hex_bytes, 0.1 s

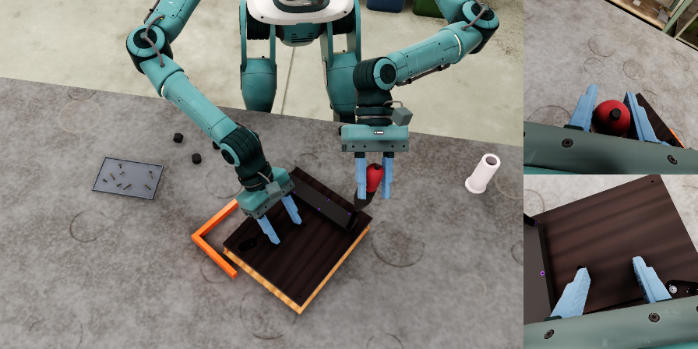R 53 1004 511, 44 78 -45, -71 0 -70, 56. L 206 825 492, 1 59 -81, -99 -9 -8, 34. Base. Camera 1830, 0 84 54, 100 0 0

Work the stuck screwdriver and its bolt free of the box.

8008008008008008007D77F77FF7E27FF81780DE82800800800
